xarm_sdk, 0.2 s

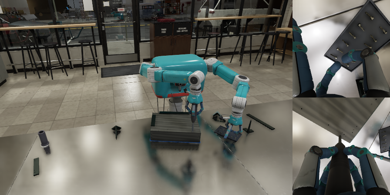R 583 -79 212, 0 2 -100, 47 88 2, 24, tips 0 -18 122, 15 0 123, 0 20 122, -23 0 122. L 597 189 41, 0 1 -100, -86 -52 0, 7, tips 0 10 111, 94 0 111, 0 -10 111, -96 0 109. Base. Camera 1478 -489 793, -88 13 -45, 16 99 -3
right.set_servo_cartesian([582.7, -79.4, 212.4, 179.0, -0.8, 152.1])
right.set_gripper_position(162)
right.move_thumb(0.0, -17.9, 122.2)
right.move_index(14.9, 0.0, 122.6)
right.move_middle(0.0, 19.6, 122.1)
right.move_ring(-22.8, 0.0, 122.0)
left.set_servo_cartesian([596.5, 188.7, 41.4, -179.9, 0.3, -58.9])
left.set_gripper_position(46)
left.move_thumb(0.0, 10.3, 111.1)
left.move_index(93.7, 0.0, 110.8)
left.move_middle(0.0, -9.9, 111.1)
left.move_ring(-95.9, 0.0, 108.9)
base.move(0.0, 0.0, 0.0)

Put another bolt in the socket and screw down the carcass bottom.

right.set_servo_cartesian([583.2, -79.8, 203.7, 179.3, -1.2, 152.0])
right.set_gripper_position(61)
right.move_thumb(-2.0, 5.0, 108.2)
right.move_index(-2.0, 5.0, 113.7)
right.move_middle(-9.0, -16.4, 96.1)
right.move_ring(15.2, 6.0, 92.1)
left.set_servo_cartesian([597.6, 190.9, 22.3, -180.0, -0.2, -59.4])
left.set_gripper_position(47)
left.move_thumb(0.0, 10.5, 111.7)
left.move_index(97.0, 0.0, 107.6)
left.move_middle(0.0, -10.4, 111.4)
left.move_ring(-96.6, 0.0, 108.5)
base.move(0.2, 0.0, 0.0)
